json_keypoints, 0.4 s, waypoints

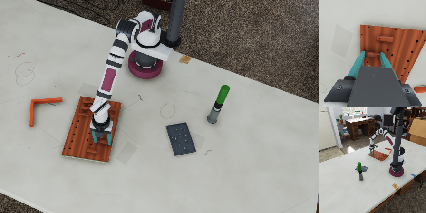R 481 13 31, 0 0 -100, 25 -97 0, 46. Camera 1062 356 1255, -56 -13 -82, -37 92 11
{"arm": {"points": [481.0, 12.3, 150.8, 472.9, 44.4, 30.9, 489.2, -19.1, 30.8]}}

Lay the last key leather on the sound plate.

{"arm": {"points": [481.2, 12.2, 148.3, 474.3, 39.5, 28.3, 488.1, -14.4, 28.2]}}
